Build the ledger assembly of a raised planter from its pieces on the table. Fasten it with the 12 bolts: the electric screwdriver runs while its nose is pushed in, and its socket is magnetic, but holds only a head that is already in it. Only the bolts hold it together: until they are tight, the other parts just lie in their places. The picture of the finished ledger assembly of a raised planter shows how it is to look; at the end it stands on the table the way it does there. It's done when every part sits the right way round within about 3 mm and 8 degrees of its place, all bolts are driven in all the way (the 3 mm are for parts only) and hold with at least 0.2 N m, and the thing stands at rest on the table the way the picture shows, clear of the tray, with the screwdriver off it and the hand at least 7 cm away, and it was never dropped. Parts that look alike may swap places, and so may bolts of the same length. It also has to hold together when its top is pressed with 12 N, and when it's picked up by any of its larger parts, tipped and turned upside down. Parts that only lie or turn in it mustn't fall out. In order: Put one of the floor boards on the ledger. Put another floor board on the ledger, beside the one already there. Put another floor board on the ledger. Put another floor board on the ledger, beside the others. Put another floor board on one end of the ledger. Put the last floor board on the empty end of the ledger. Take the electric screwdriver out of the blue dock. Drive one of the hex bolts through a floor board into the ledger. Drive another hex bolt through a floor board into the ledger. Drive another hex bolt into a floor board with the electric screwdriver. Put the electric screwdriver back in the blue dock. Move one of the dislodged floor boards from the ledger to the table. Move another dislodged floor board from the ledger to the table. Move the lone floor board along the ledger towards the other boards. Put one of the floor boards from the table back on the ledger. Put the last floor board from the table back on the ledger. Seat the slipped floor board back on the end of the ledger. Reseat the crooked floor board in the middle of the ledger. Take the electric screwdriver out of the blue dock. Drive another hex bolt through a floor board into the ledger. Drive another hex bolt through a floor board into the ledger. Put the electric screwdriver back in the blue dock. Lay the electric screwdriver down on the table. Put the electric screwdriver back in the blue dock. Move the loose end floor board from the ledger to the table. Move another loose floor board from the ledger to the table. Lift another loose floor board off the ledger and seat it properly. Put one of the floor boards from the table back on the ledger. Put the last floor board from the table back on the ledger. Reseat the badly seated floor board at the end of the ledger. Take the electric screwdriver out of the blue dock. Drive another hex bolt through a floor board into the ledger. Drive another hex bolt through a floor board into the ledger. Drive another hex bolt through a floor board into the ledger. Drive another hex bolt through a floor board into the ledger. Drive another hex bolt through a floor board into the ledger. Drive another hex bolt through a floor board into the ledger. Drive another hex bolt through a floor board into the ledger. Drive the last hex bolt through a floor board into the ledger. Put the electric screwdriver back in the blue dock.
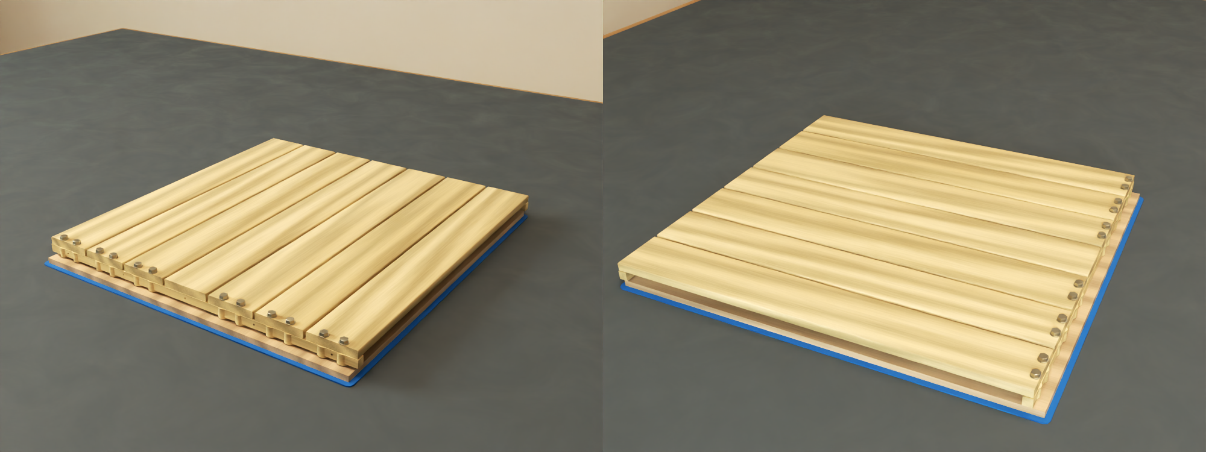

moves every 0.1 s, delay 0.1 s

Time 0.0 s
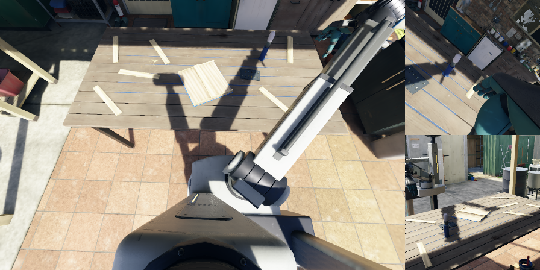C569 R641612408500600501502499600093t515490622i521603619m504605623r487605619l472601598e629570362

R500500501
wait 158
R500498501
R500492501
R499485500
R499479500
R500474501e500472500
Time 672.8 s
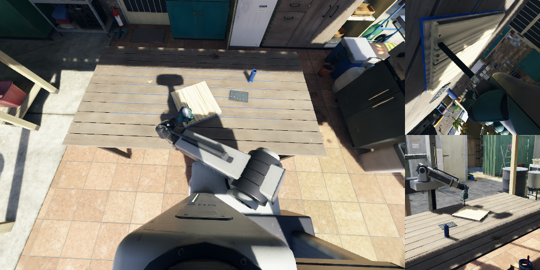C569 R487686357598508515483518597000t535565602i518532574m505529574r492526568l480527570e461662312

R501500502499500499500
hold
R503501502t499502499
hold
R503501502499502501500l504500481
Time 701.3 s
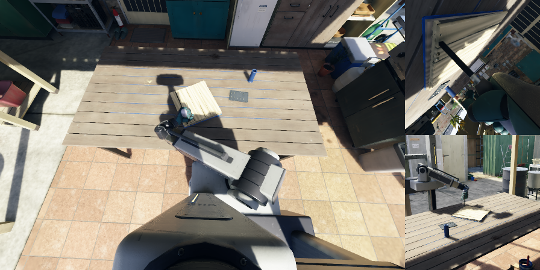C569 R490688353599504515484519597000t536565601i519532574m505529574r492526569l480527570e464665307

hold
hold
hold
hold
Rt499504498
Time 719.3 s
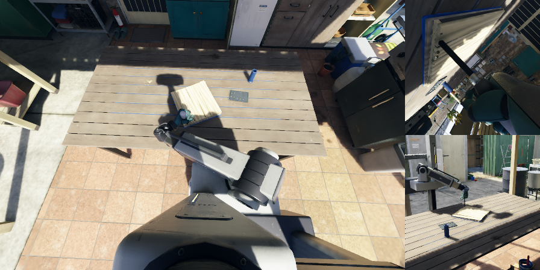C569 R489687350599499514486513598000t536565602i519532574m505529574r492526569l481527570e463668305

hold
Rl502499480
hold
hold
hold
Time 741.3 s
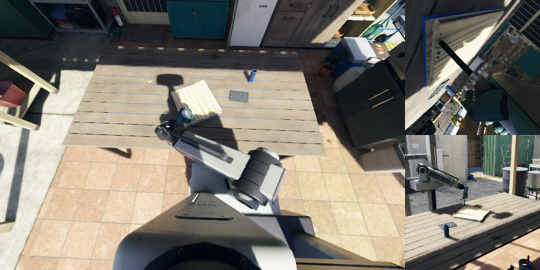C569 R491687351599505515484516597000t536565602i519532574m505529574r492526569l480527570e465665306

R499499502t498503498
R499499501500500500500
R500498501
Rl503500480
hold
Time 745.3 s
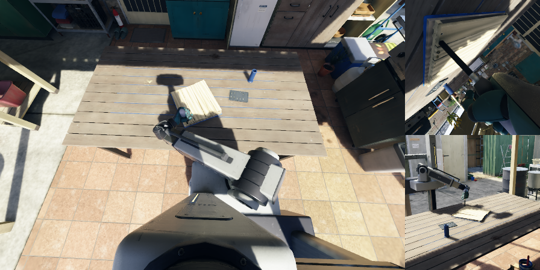C569 R484683356599498515486521597000t536565602i519532574m505529574r492526569l480527570e458663311

hold
hold
Rt499503499
R499499501500500500500
R499499502500500499500
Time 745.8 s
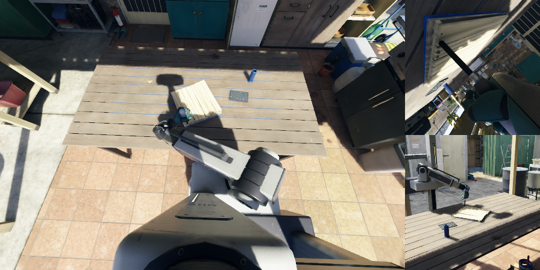C569 R488686353599498515486521597000t536565602i519532574m505529574r492526569l480527570e462666308

R499499502500501499500l502499480
R499499502
R499499502500500500500
hold
hold
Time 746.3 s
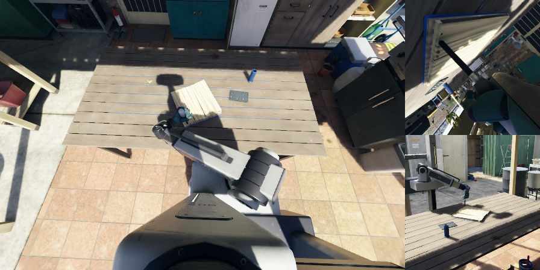C569 R484683356599496515486522596000t536565602i519532574m505529574r492526569l480527570e457663311

Rt498504498l503500480
hold
hold
hold
Rt499504497
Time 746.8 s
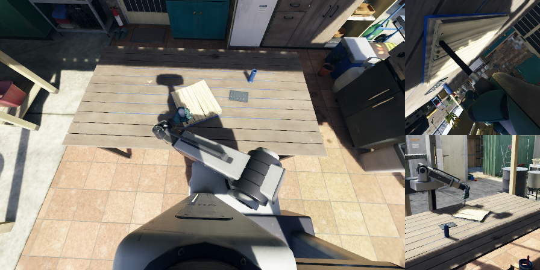C569 R484683356599496515486523596000t536565602i519532574m505529574r492526569l480527570e457663311

hold
hold
hold
R499499502500501500500
R498499502500501499500
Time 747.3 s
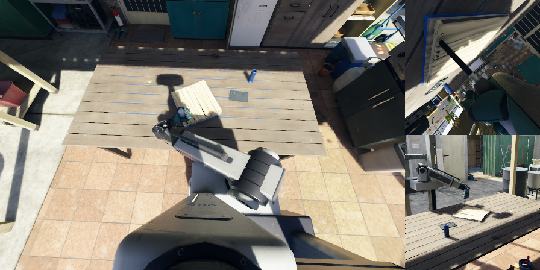C569 R484683356599496515486523596000t536565601i519532574m505529574r492526569l480527570e457663312

R498498502500500499500l502499480
R498498502500500499500
Rr500503484
R499498501
Rl502500480
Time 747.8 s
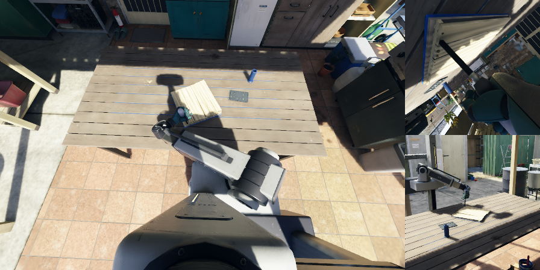C569 R483682357599494515487524596000t536565601i519532574m505529574r492526569l480527570e456663312

hold
hold
Rl503500480
hold
Rt498504499
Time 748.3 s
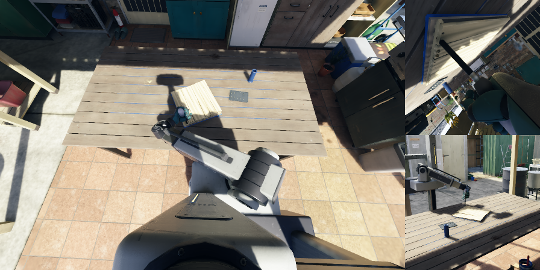C569 R483682357599494515487524596000t536566601i519532574m505529574r492526569l481527570e456663312

hold
Rr499503484l502499480
hold
R500499501500500499500
R500499502500500498500t498504497
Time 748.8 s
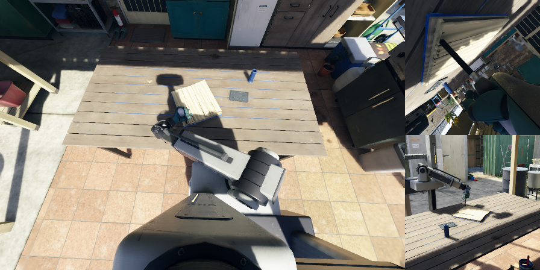C569 R486686353599494515487524596000t536565603i519532574m505529574r492526569l480527570e460666309

R500499502499500498500
R500499502499500498500
R500499502500500498500t498503498
R500499501500500498500r499503483
hold
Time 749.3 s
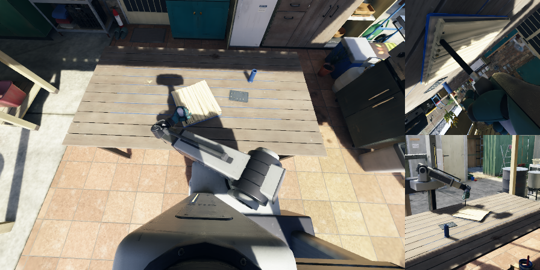C569 R486685354599493515487526596000t536566602i519532574m505529574r492526569l480527570e459667309

hold
hold
hold
hold
Rr498503484
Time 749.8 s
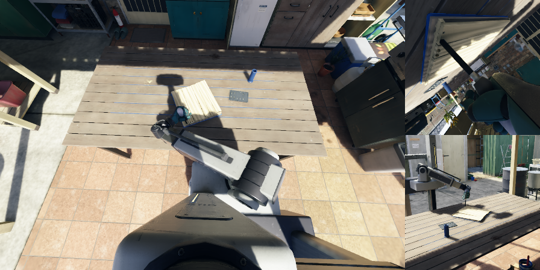C569 R482682357599493515488526596000t536566602i519532574m505529574r492526569l480527570e455664313

hold
hold
hold
R500499501500500498500t498503499
R499498502500500497500r499503483
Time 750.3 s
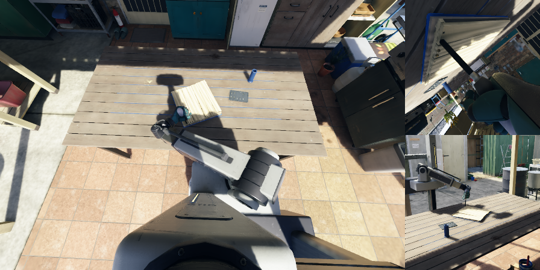C569 R486685354599492515487526596000t535565602i519532574m505529574r491526569l480527570e459667309

R499498502499500497500
R498498502499500497500l503500480
R498498502
R499498502t499503498r500503483
hold
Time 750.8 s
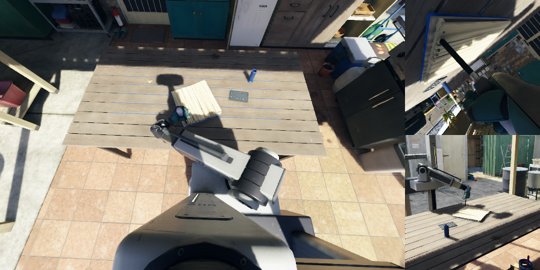C569 R481682358598491515488527595000t536565602i519532574m505529574r491526569l481527570e454664313

R500498502500500498500
R500499501
Rt498503498l502500481
hold
hold
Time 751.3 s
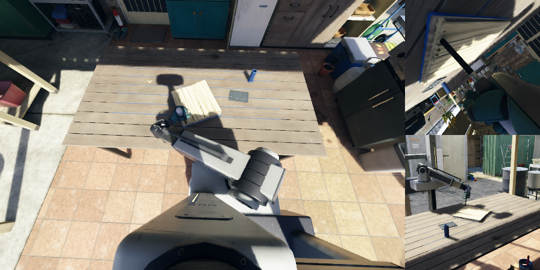C569 R485685355598491516487527595000t536565602i519532574m505529574r492526569l481527570e458667310

hold
hold
hold
R503499500501500499500
R506500499502500501500
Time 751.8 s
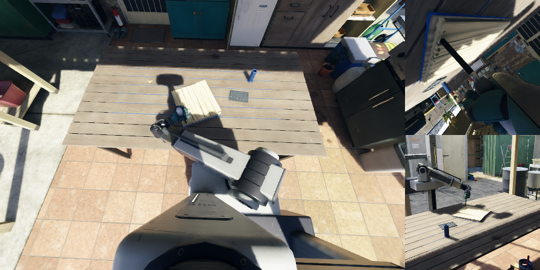C569 R485685354598491515487527596000t536565602i519532574m505529574r492526569l481527570e458667310

R508500497503500503500l502499481
R509500497504500505500r499503484
R507500498503500504500
R504500500502500502500
hold
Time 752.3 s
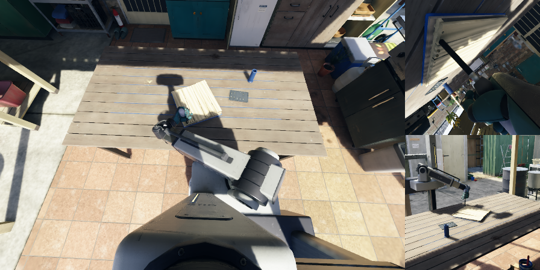C569 R488686353599497515486522597000t536565602i519532574m505529574r492526569l480527570e462666308

hold
hold
Rt499504497
hold
Rl502500481
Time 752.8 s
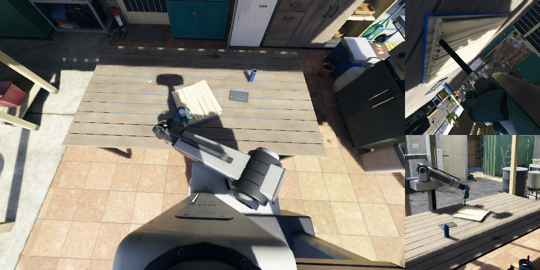C569 R488686353599497515486522597000t536565602i519532574m505529574r492526569l480527570e462666308

Rt499504498
hold
hold
hold
hold
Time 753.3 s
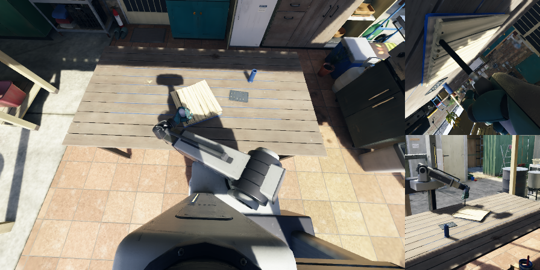C569 R488686353599497515486522597000t536565602i519532574m505529574r492526569l480527570e462666308

hold
hold
Rt498505498
hold
hold
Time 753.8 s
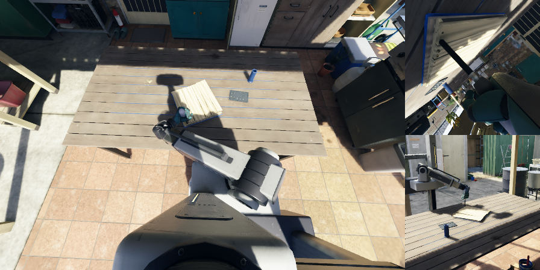C569 R488686353599497515486521597000t536565602i519532574m505529574r492526569l480527570e462666308

hold
hold
hold
Rl503500481
hold
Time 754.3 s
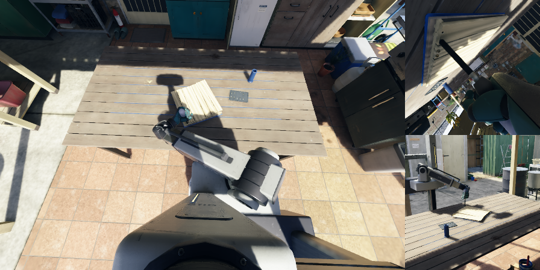C569 R488686353599497515486521597000t536565602i519532574m505529574r492526569l480527570e462666308

hold
hold
Rl502500481
Rt498505497
hold
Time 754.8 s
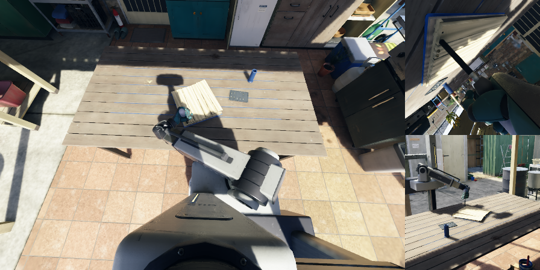C569 R488686353599497515486521597000t536565602i519532574m505529574r492526569l480527570e462666308

hold
hold
Rr500503483
hold
hold
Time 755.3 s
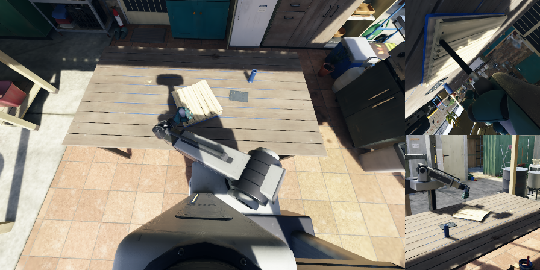C569 R488686353599497515486521597000t536565602i519532574m505529574r492526569l480527570e462666308

hold
hold
hold
Rt499505496
hold
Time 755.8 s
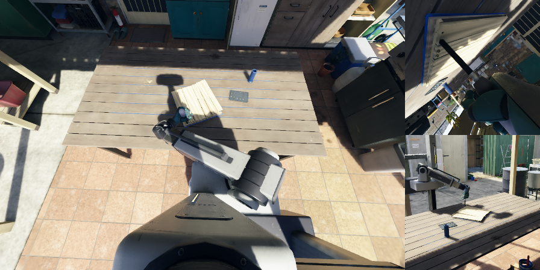C569 R488686353599497515486521597000t536565602i519532574m505529574r492526569l480527570e462666308

hold
hold
Rt498504498
hold
hold
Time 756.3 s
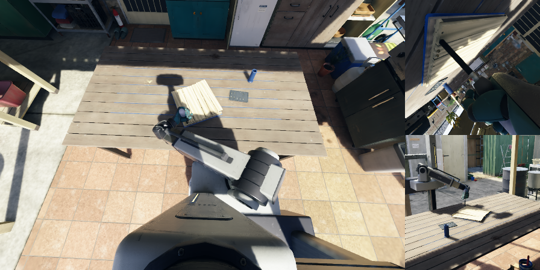C569 R488686353599497515486521597000t536566601i519532574m505529574r492526569l480527570e462666308

hold
hold
Rt498503498r499503484
hold
hold
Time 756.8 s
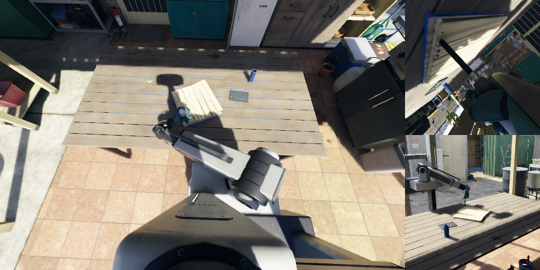C569 R488686353599497515486521597000t536566601i519532574m505529574r492526569l480527570e462666308

hold
hold
Rt499503499
hold
hold
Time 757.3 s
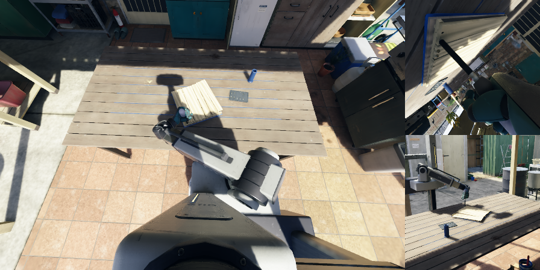C569 R488686353599497515486521597000t536565602i519532574m505529574r492526569l480527570e462666308

hold
hold
hold
hold
Rt498504498
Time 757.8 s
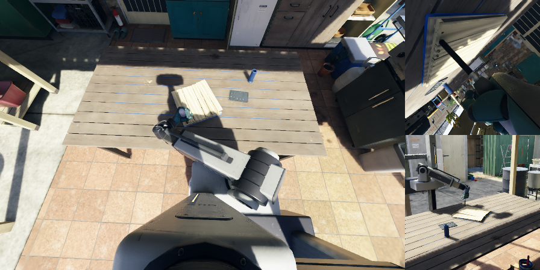C569 R488686353599497515486521597000t536565602i519532574m505529574r492526569l480527570e462666308

hold
hold
hold
hold
hold
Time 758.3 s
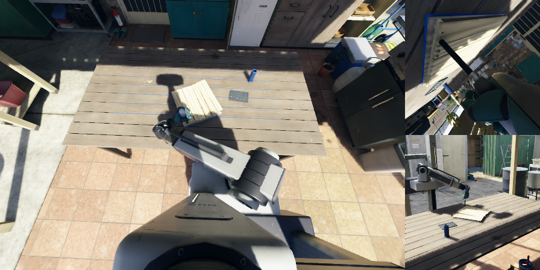C569 R488686353599497515486521597000t536565602i519532574m505529574r492526569l480527570e462666308

hold
hold
hold
hold
hold
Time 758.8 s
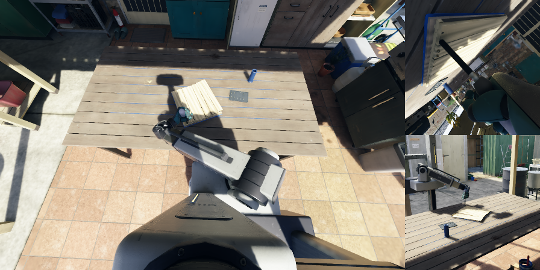C569 R488686353599497515486521597000t536565602i519532574m505529574r492526569l480527570e462666308

hold
hold
Rt499504497
Rr499503483
hold
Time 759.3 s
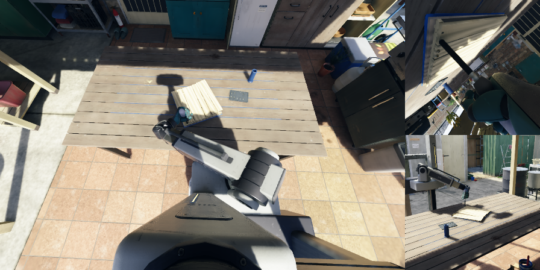C569 R488686353599497515486521597000t536565602i519532574m505529574r492526569l480527570e462666308

hold
Rt498504498l502500482
hold
hold
hold
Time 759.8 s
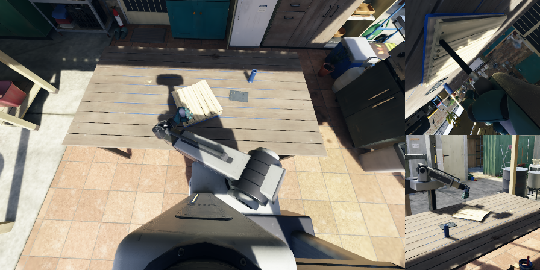C569 R488686353599497515486521597000t536565601i519532574m505529574r492526569l480527570e462666308

hold
hold
hold
hold
hold
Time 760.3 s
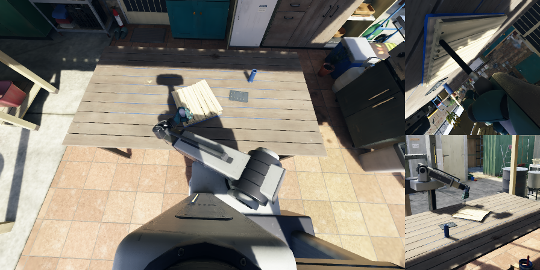C569 R488686353599497515486521597000t536565601i519532574m505529574r492526569l480527570e462666308

hold
hold
hold
Rr500503483
hold
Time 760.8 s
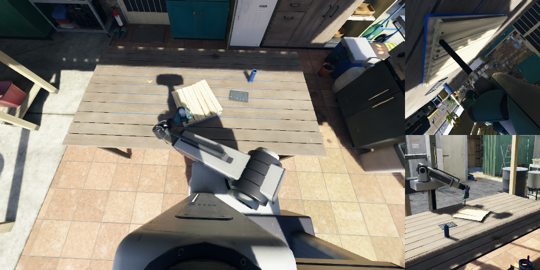C569 R488686353599497515486521597000t536565601i519532574m505529574r492526569l480527570e462666308

hold
hold
R502499500
R503500499501500503500
R504501499502500504500
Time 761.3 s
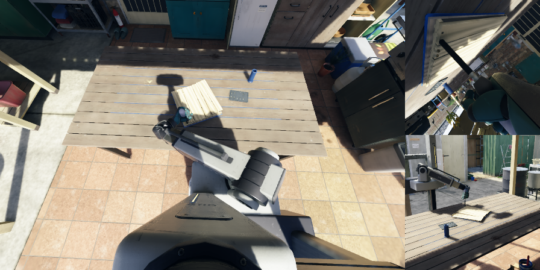C569 R488686353599498515486521597000t536566601i519532574m505529574r492526569l480527570e462666308

R504501499502500504500
R503501499
hold
R502500500501500501500
hold
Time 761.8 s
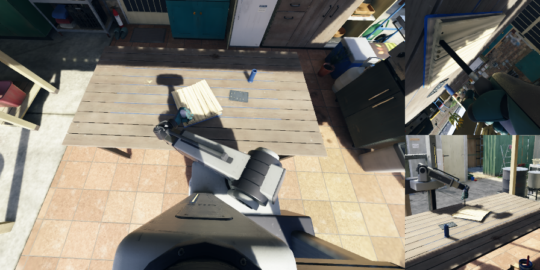C569 R489687352599501515486519597000t536566601i519532574m505529574r492526569l480527570e463665307

hold
hold
hold
Rl503500481
hold
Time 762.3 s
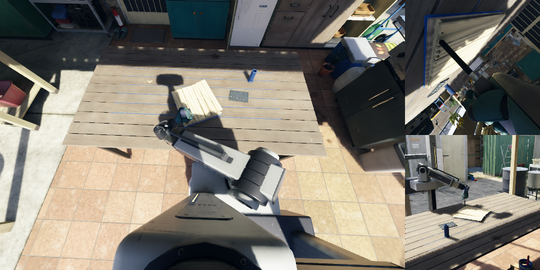C569 R490687352599502514486518597000t536566601i519532574m505529574r492526569l480527570e463665307

Rr499503484
hold
hold
Rl502500482
R501500502500500501500
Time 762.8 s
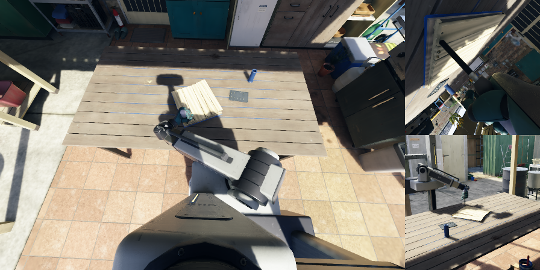C569 R490687352599502514485518597000t536566601i519532574m505529574r492526569l480527570e463665307

R501500503499500501500
R502500503
R502500503499499501500
R501500502
hold
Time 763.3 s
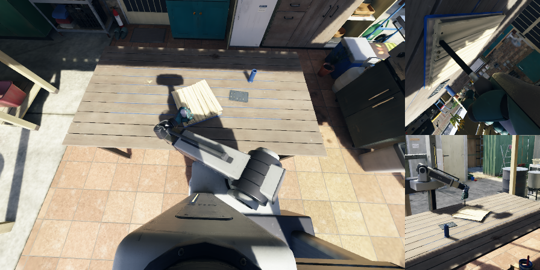C569 R490687353599504515484520597000t536566601i519532574m505529574r491526569l480527570e464664308

hold
hold
hold
Rt499503499r500503483
hold
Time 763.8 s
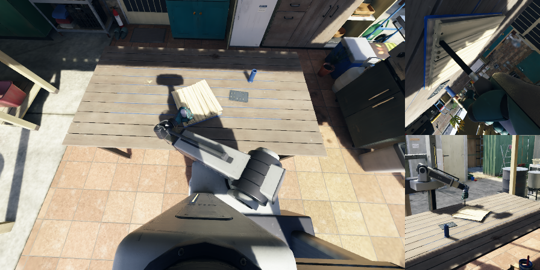C569 R490687353599503515484520597000t536566601i519532574m505529574r491526569l480527570e464664308

hold
hold
R502500502499501501500l503500481
R502500503
R502500503499500501500
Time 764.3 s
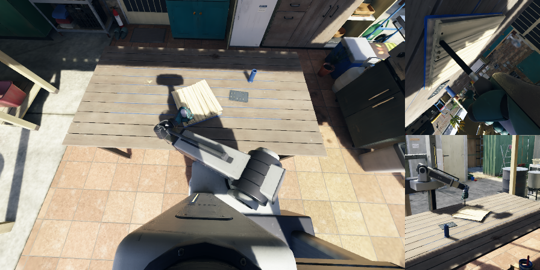C569 R490687353599504515485521597000t536565602i519532574m505529574r492526569l480527570e464664308

R502499503499500501500
hold
hold
Rt498504497
hold
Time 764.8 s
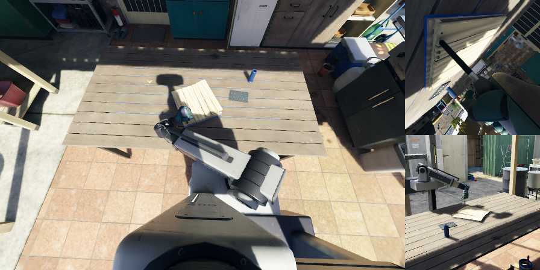C569 R490687354599504515485522596000t536565602i519532574m505529574r492526569l480527570e464664308

Rl503500482
hold
hold
hold
hold
